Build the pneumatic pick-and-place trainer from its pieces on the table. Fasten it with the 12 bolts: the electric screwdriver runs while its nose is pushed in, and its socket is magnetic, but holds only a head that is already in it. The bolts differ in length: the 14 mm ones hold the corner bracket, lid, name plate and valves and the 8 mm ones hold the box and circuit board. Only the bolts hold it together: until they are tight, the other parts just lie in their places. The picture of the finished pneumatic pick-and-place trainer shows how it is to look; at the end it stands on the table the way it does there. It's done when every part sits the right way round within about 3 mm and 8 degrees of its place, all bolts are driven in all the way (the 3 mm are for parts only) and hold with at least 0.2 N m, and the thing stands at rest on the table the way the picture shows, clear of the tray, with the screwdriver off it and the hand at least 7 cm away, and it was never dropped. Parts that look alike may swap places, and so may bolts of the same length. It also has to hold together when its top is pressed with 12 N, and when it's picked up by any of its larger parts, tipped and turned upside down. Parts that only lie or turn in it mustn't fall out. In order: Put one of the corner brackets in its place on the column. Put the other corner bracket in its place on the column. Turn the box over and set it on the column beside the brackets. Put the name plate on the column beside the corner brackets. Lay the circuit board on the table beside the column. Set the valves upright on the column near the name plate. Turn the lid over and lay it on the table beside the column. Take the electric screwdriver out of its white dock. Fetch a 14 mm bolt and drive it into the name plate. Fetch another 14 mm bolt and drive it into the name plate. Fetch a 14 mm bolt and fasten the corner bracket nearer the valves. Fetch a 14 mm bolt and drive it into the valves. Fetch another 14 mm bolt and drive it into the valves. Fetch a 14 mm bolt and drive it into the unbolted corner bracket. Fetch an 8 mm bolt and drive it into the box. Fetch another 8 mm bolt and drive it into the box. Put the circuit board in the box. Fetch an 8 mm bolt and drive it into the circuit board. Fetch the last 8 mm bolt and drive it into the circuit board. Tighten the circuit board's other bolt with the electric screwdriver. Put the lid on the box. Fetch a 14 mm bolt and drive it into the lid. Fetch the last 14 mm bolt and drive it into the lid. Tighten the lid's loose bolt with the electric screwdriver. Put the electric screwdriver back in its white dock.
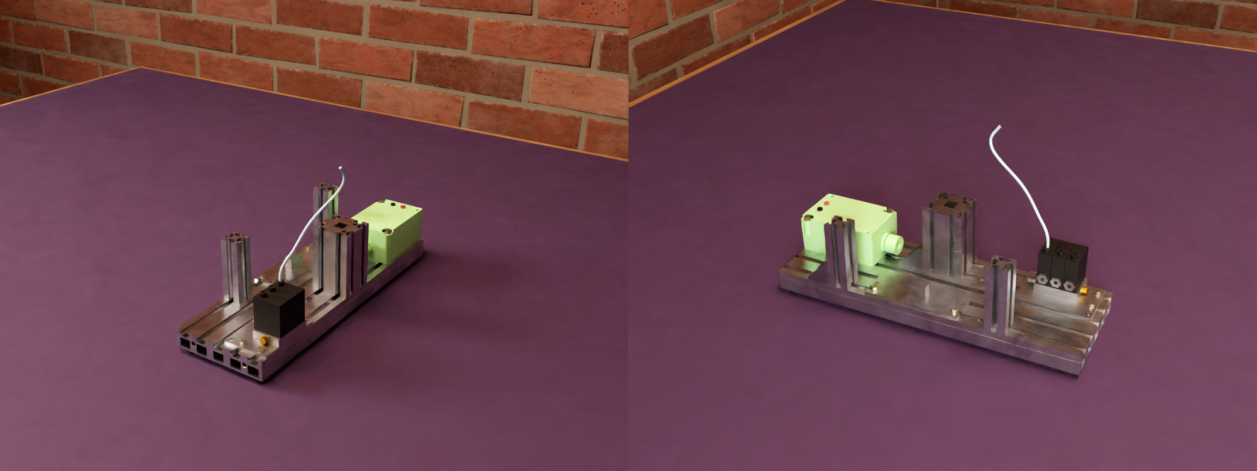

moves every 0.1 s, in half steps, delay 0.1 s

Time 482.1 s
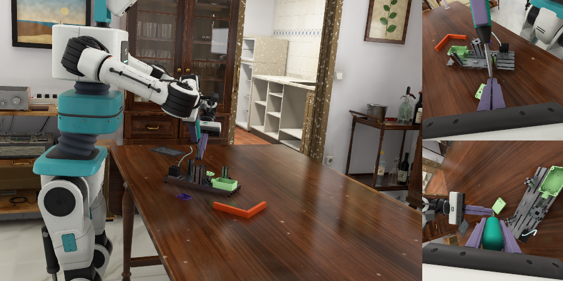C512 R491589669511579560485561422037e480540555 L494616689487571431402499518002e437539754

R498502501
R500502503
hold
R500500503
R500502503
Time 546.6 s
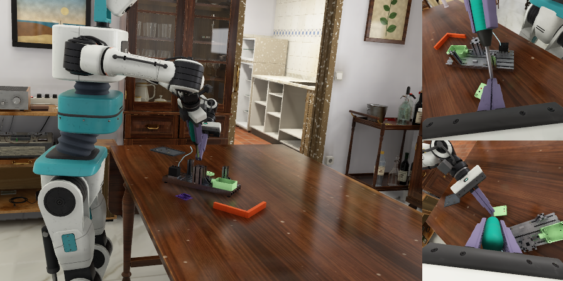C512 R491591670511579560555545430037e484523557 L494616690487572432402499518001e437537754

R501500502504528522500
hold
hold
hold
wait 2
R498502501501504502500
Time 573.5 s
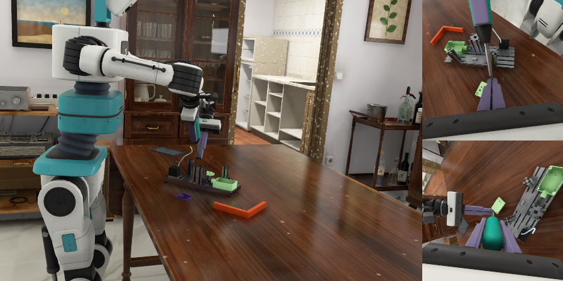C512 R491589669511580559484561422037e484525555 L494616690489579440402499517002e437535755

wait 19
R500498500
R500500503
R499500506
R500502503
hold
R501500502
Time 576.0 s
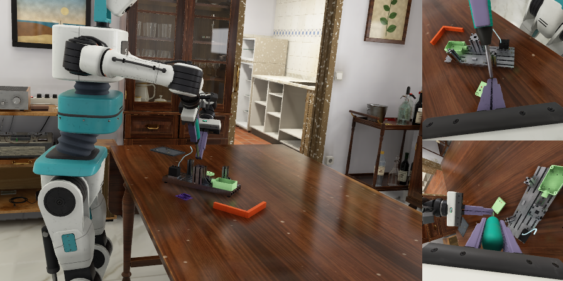C512 R491589669511580559484560422037e484526555 L494616690489579440402499517002e437535755

R500500503
R500502503
R498502501500498497500
R498500501499496496500
R498500501500492493500
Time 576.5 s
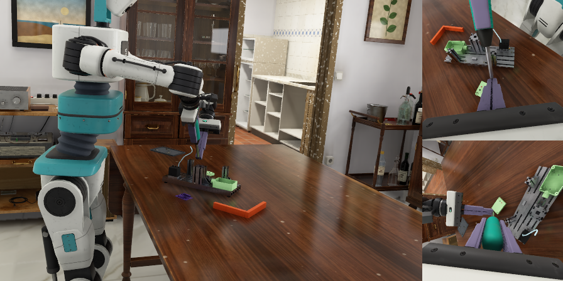C512 R491590670512579560486561422037e484526556 L494616690489579440402499517002e437535755

R501498502498486491500
R504498502499484488500
R503500500499482486500
R502502499499478483500
R500502497497474480500
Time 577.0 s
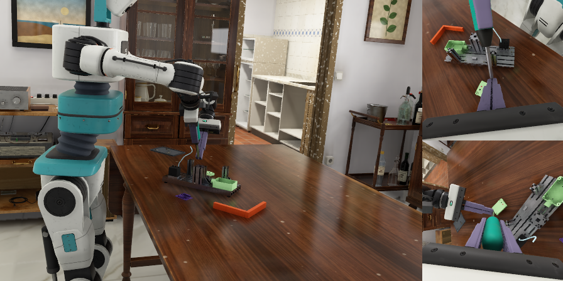C512 R491590670511579560504560420037e484525556 L495616690489579440401499517002e437535755

R500500500495470476500
R501500502495466474500
R501500502494464472500
R501500502495462471500
R501502502495460471500
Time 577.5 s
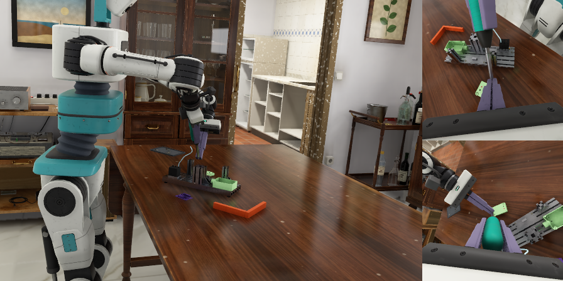C512 R491591670511579560546549426037e484521557 L495616690489579440402499517001e437535755

R500500500495460471500
R500500500494460469500 L499498498
R500500500494462469500
R501500502496470478500
R501500502497486490500
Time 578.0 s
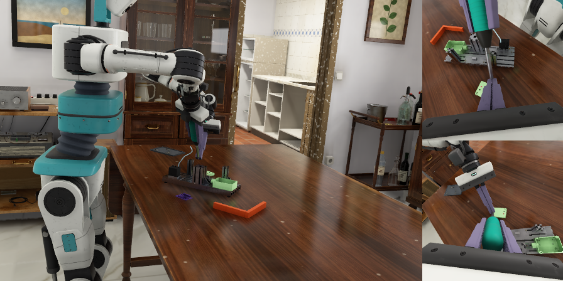C512 R491591670510579560578531446037e485517557 L494616690489579440402499517001e437535755

hold
hold
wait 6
L499500498500500500514
L499500498500500500508
hold
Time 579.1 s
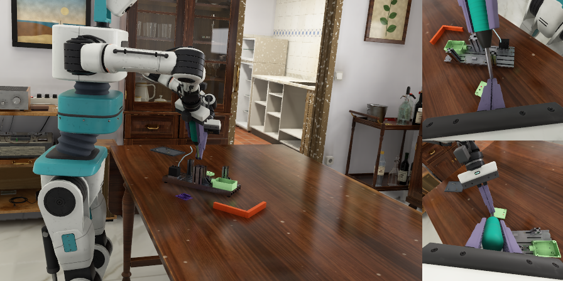C512 R491591670510580560581529448037e485516558 L494616690489580440402499517001e437535755

hold
hold
hold
R499494498 L501496502
R498486491 L500488507
R504476482498504501500 L499484521
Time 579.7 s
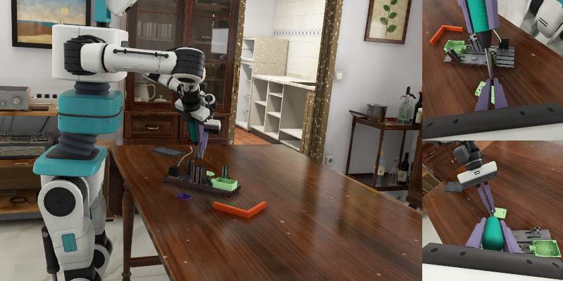C512 R491591670510580559581528448037e485516558 L494616690489579440402499517008e437535755

R516464468492512503500 L493484540506502498500
R532458456484522505500 L484490558512504496500
R554456446476534508500 L472502576519504495500
R568460438470544513500 L464512588522504496500
R574470432466548518500 L461514595522506493500
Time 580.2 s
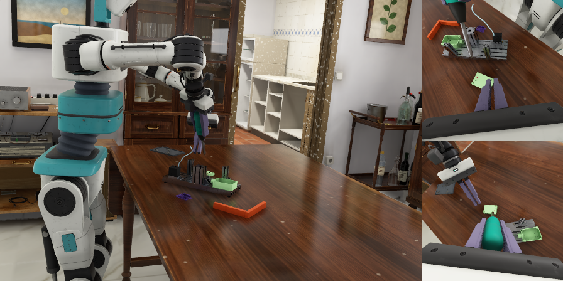C512 R498582660516586548570525433037e484506555 L491613702490585448402500519008e431531759

R575480430467550520500 L460514596524506492500
R574492429469552521500e500478540 L460514596525506493500
R569510432470550523500 L460514596525506493500
R561532441475544524500 L461514597525506493500
R546554452482536519500 L458514597525506493500
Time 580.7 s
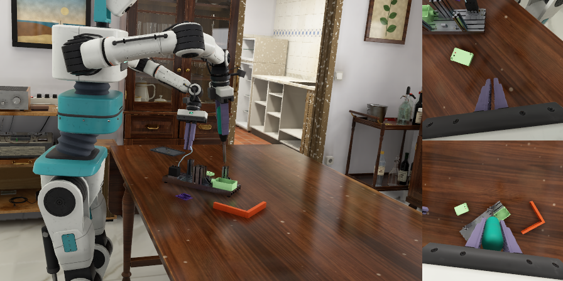C512 R520580640508599509523507403037e484501567 L479617731495595471403502525008e413524766

R531566469488524511500 L458512597525506493500
R517562482494512505500 L458510597525506493500
R505544494 L459510599525506493500
R502526499 L461510597525506493500
L461508597525506493500
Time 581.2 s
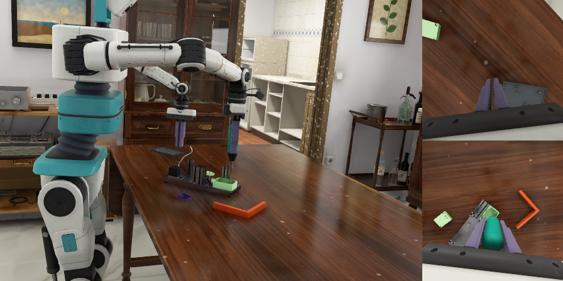C512 R526595634500600501507501400037e485510572 L468620758500600494405502531008e400519767

L462506599527506492500
L459508599527506492500
R500498500 L462508592524504492500
L465508579521504494500
L473506563516504495500
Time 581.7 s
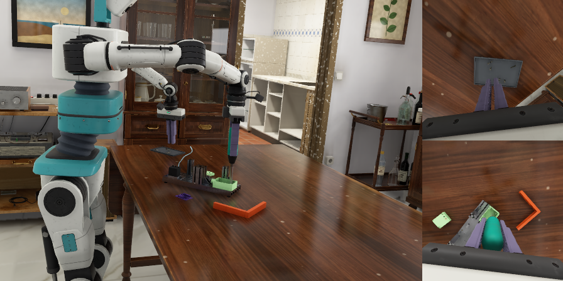C512 R526595634500600501508501400037e485510572 L459622782507599515407501536008e391515767

L484504542512502496500e486500498
Re500496503 L490502523
L496500508503500500500
hold
hold
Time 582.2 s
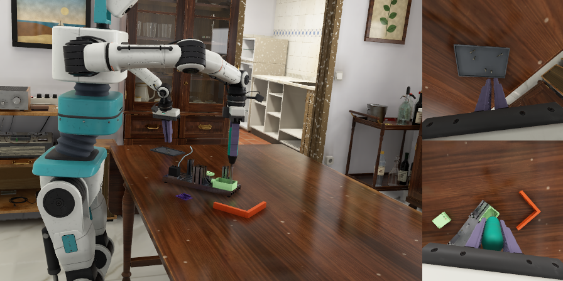C512 R526595634500600501508501400037e485510572 L454623793510597524408500538008e388514767

hold
hold
hold
hold
hold
hold
hold
hold
hold
hold
hold
hold
L500500500
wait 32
L500502500
R500502500 L499510498500504500500
R500506500 L500520497500508500500
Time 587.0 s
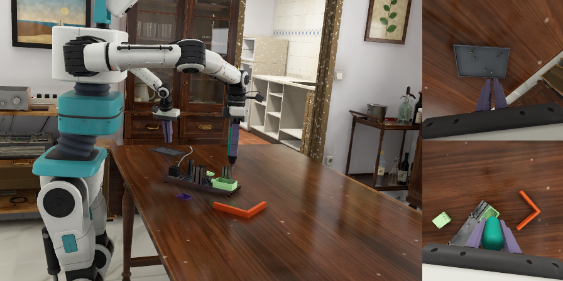C512 R526596634500600501508501400037e485510572 L454624793510597524408500538008e388514767

R498508501 L502530496500510500500
R498508501 L501536494502512499500
R498510501 L500532497
R500510500 L502522499500504500500
hold
